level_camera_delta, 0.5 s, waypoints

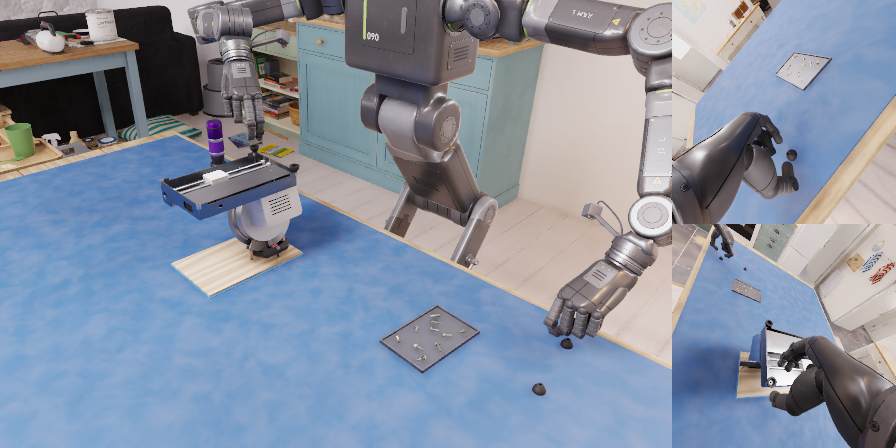R -171 382 1083, 0 100 -3, 25 -3 -97, 38, tips 15 20 124, 24 73 125, 7 74 126, -10 40 66, -21 39 59. L 390 597 702, 0 100 0, 91 0 42, 18, tips 17 -24 106, 17 -70 107, 6 -43 74, -10 -40 66, -21 -39 59. Base. Camera 621, 0 49 87, 100 0 0

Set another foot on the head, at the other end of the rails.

R500500500500500500499t500500500i500500500m500500500r500500500l500500500 L497533496500500500501t500500500i500499501m500500500r500500500l500500500 B500500500
